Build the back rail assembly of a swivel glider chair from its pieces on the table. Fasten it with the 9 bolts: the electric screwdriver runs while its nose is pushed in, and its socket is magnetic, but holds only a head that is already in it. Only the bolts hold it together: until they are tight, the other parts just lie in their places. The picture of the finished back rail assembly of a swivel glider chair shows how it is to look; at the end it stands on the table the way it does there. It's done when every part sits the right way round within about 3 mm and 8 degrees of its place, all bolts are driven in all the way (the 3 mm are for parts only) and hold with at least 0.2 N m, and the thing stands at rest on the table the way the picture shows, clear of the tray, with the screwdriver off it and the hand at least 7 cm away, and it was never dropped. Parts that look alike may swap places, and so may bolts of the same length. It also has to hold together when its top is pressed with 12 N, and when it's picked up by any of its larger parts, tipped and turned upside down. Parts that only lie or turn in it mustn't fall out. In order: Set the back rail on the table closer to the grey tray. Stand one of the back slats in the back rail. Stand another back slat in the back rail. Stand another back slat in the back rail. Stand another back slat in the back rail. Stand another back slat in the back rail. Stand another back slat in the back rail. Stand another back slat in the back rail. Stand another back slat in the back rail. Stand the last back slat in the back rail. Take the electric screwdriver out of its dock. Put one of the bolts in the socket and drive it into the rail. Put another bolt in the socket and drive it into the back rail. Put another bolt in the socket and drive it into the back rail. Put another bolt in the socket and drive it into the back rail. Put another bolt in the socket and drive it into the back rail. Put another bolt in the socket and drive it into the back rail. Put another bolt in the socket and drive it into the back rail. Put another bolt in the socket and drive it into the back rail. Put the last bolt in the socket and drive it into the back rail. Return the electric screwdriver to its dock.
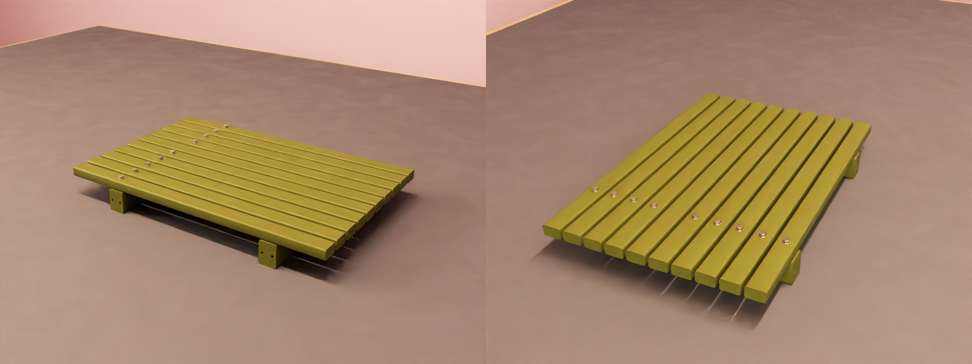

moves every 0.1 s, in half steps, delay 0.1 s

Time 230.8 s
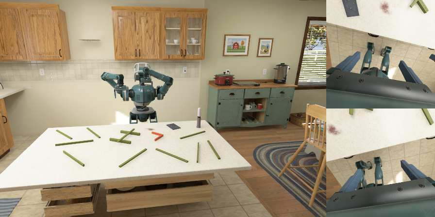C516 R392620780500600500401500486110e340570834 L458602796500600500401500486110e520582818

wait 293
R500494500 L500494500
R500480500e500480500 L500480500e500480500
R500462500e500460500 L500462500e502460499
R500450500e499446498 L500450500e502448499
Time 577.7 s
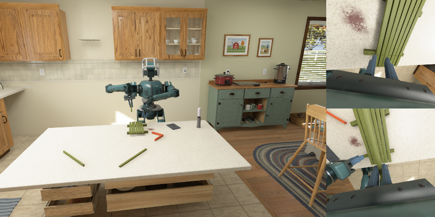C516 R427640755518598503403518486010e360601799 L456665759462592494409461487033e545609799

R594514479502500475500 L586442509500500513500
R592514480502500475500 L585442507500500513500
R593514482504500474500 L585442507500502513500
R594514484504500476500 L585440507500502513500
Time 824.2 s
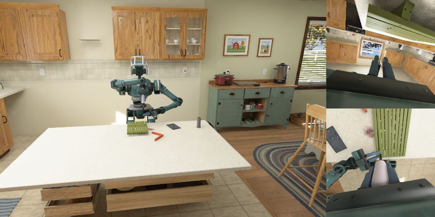C516 R451626767500600499405500469033e377584780 L451664767409511461539500408013e551647843

L531496506502502495500
L545498493503506483500
R499498498 L546506470504514470487
R498500496 L523524445508524455500e489448424
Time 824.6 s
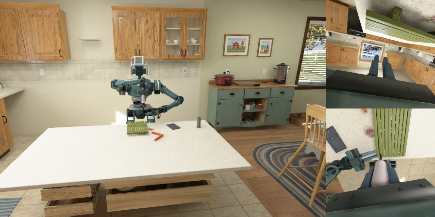C516 R451626767500600499405500469033e378584780 L460664763409527468532497405006e555639842

R499508494 L490542434512530444500
R500530491 L460554441513532446500
R501546488 L445554457511530453500
R503554488 L446548470510526465500
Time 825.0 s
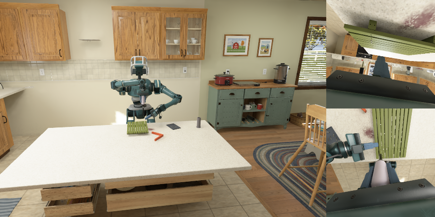C516 R451632765500600499405500469033e377587779 L453674753418557490511497401000e542631818

R503552488 L459540477508520474500
R501546493 L476538487504512485500
R498536496 L490534493
R499524498 L499526498
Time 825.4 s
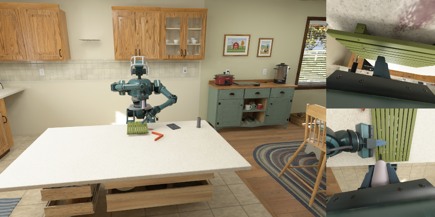C516 R451642763500600499405500469033e377592778 L447682749426567500500500400000e531631809

R500516500 L500514500500500500500
hold
hold
hold
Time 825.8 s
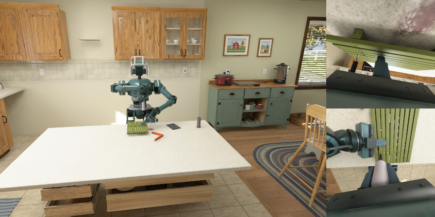C516 R451645763500600499405500469033e377594777 L447684749426567500500500400000e531632809

hold
hold
hold
hold
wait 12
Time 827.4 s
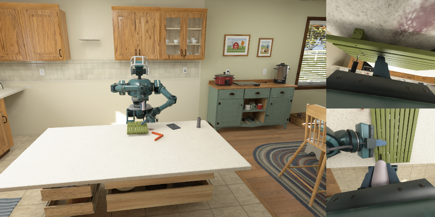C516 R451644763500600499405500469033e377593777 L447684749426567500500500400000e531632809

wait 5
R500502500
R498506501
R499506503
R499504503
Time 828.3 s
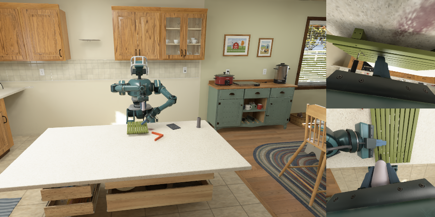C516 R451646764500600499405500469033e377594777 L447684749426567500500500400000e531632809

R500504500
R499504498
R499504498
R500504500
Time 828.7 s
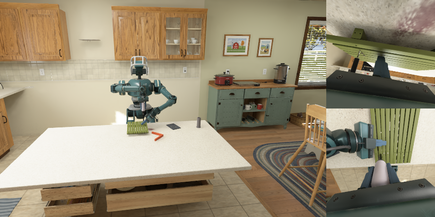C516 R451647763500600499405500469033e377595777 L447684749426567500500500400000e531632809

R501504502
R501504502
R500498500 L500500500
hold
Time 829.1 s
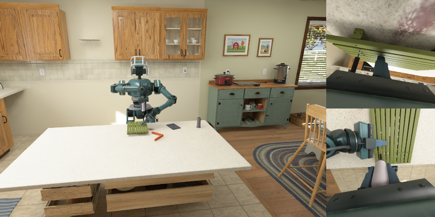C516 R451647764500600499405500469033e377595777 L447684749426567500500500400000e531632809

hold
hold
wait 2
R500500500
R502502499
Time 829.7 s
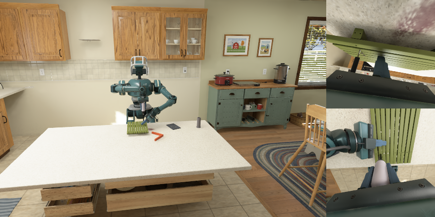C516 R451647764500600499405500469033e377595777 L447684749426567500500500400000e531632809

hold
R504502500
R503502503
R500502504
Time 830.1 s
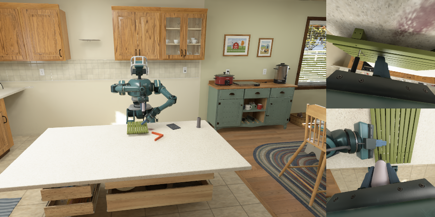C516 R452647764499600499405499469033e378595777 L447684749426567500500500400000e531632809

R497502503
R494500501
R495498498
R498496495
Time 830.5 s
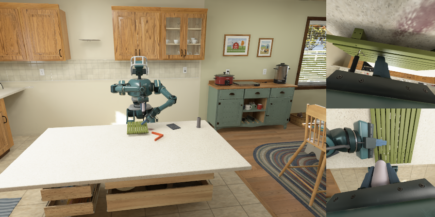C516 R451648764500600499405500469033e376595777 L447684749426567500500500400000e531632809

R500496496501500502500
R502498499
hold
hold
